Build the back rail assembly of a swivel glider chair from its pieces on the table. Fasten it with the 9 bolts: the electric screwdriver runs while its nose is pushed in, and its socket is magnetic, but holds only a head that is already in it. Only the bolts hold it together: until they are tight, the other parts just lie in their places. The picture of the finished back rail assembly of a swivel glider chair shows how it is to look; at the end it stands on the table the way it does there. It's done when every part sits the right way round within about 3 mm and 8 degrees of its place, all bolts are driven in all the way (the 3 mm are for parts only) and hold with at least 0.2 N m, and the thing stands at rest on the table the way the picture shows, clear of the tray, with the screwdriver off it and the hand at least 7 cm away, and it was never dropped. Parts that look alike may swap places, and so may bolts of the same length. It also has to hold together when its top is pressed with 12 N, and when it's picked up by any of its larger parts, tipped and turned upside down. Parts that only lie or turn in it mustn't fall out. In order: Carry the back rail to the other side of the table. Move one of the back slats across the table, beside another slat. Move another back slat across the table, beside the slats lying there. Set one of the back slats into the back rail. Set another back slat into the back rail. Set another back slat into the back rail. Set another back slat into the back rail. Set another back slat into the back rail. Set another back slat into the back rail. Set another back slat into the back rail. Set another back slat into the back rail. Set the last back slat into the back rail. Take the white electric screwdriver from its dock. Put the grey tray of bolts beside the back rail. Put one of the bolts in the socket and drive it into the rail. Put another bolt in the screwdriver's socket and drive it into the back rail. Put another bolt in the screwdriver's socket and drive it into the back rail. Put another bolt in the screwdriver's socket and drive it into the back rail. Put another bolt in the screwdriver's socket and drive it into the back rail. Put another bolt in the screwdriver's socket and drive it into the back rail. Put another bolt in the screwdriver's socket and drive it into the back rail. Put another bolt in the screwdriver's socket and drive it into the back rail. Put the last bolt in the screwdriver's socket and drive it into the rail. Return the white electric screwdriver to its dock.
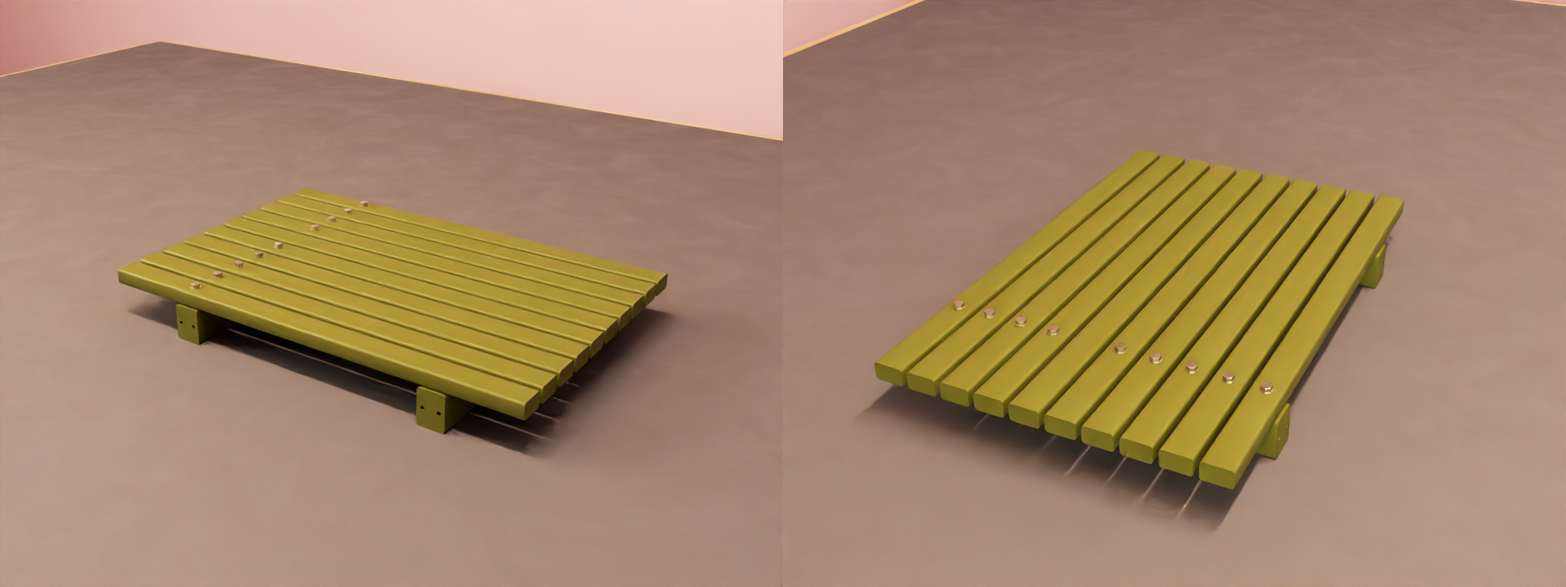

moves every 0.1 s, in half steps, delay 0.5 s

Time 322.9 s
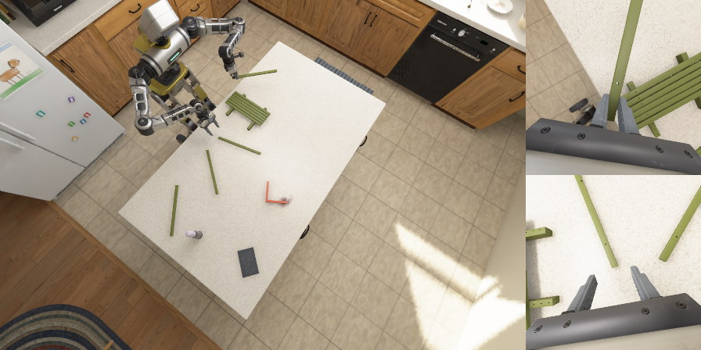C573 R430824423535591478446500416060e352763396 L465809517525597506521500402017e468770583

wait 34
R501500501501500499484 L497500497497502500500
R504494507514498492500 L488498481484508507500e496494515
R508488514531496483500 L474498464470514515500
R511484520544494479500 L464500451457520519500
R512480521551494475500 L457502444450524520500
R514474523553494471500 L458498443447524520500
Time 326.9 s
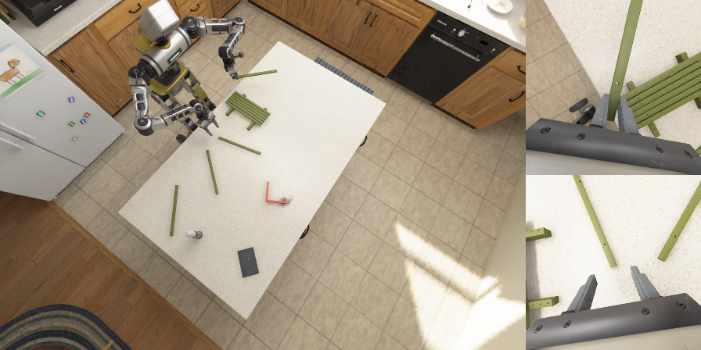C573 R430824423535591478445501416060e351763396 L465809517525597505521500402017e468770583

R514474523553494471500 L460496441446524519500
R512472524553494474500 L460492439443522516500
R512470524553492474500 L457490439442522518500
R510470521553492474500 L456488443442520515500
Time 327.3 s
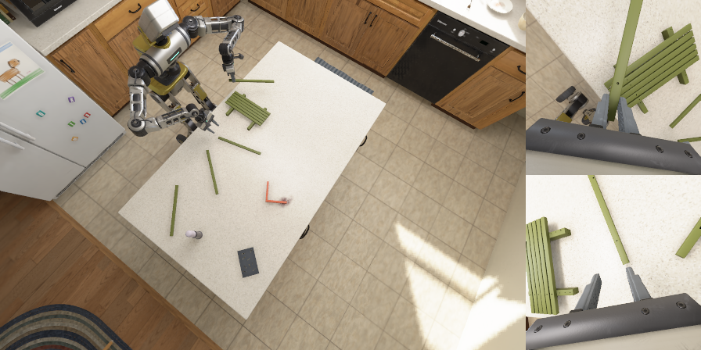C573 R433821427548587508451534420044e340765395 L457809507511596474508473404017e464772591

R508470520553492474500 L458488446440518510500e481520524
R508468520554492473500 L457484447439518509500
R508466520554492473500 L458482451440516510500
R510466521551492472500 L461486460445512509500
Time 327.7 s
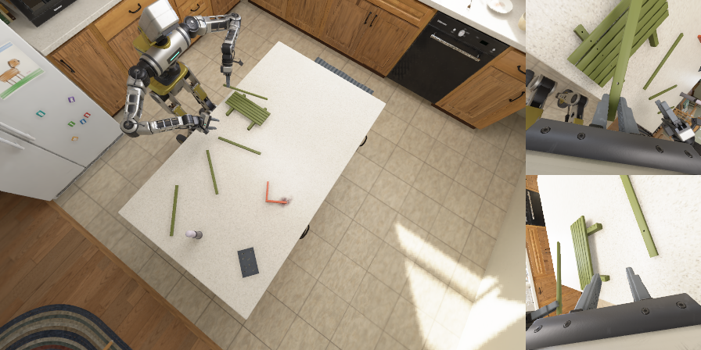C573 R435815433563566542465572439044e331769396 L448808494490577437499436423017e459776600

R510470524550490474500e509584533 L468492464450508506500
R514478528537492481500e518580536 L475492469457504505500e461584485
R521488536523496489500 L478492474465504504500
R525492543511498495500e525542523 L483492483473504501500
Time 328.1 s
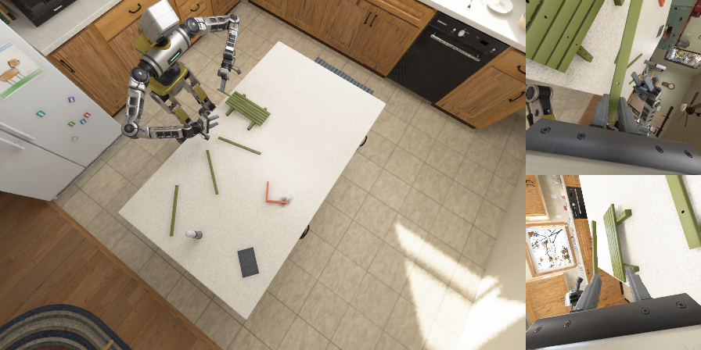C573 R437809436569535563482593468044e328777397 L440805483477546414497412454017e456780603

R526496541e524536522 L490492487480502500500
R521500536 L493496493489500500500
R517500526e515516510 L497498497494500500500
R508498514
